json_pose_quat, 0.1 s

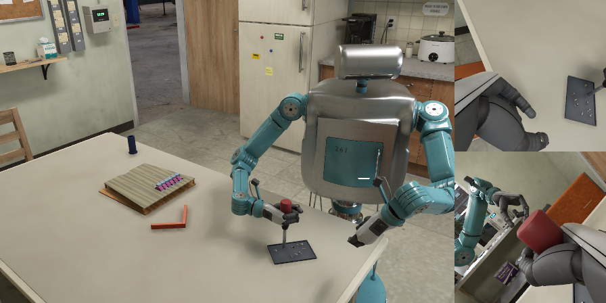R 388 -137 141, -49 87 -2, 87 49 -7, 0, tips 34 66 101, 20 39 66, 6 39 66. L 510 35 178, -66 -34 -68, -74 44 50, 14, tips 15 -26 124, 15 -68 125, 7 -44 74. Base. Camera 1510 2 899, -85 -31 -43, -33 94 -3
{"right": {"position": [0.388, -0.137, 0.141], "rotation": [0.615, -0.382, -0.604, -0.331], "gripper": 0.000, "thumb": [0.034, 0.066, 0.101], "index": [0.020, 0.039, 0.066], "middle": [0.006, 0.039, 0.066]}, "left": {"position": [0.510, 0.035, 0.178], "rotation": [0.399, 0.527, -0.749, -0.056], "gripper": 0.014, "thumb": [0.015, -0.026, 0.124], "index": [0.015, -0.068, 0.125], "middle": [0.007, -0.044, 0.074]}, "base": [0.000, 0.000, 0.000]}

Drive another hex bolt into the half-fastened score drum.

{"right": {"position": [0.402, -0.135, 0.142], "rotation": [0.600, -0.408, -0.587, -0.358], "thumb": [0.034, 0.068, 0.099], "index": [0.021, 0.047, 0.057], "middle": [0.006, 0.047, 0.058]}, "left": {"thumb": [0.015, -0.027, 0.124], "middle": [0.006, -0.044, 0.074]}}
